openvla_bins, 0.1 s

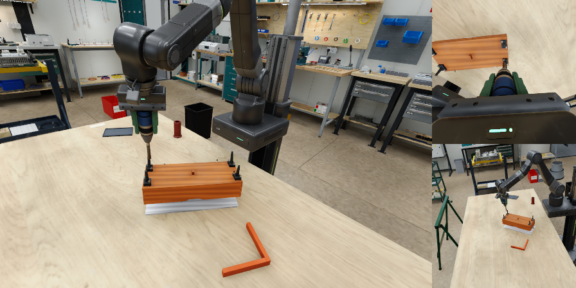R -194 -42 608, -12 76 64, -98 2 -20, 37. Base. Camera 552, 7 -88 -48

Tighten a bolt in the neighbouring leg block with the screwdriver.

125 129 123 118 128 126 61 128 128 128
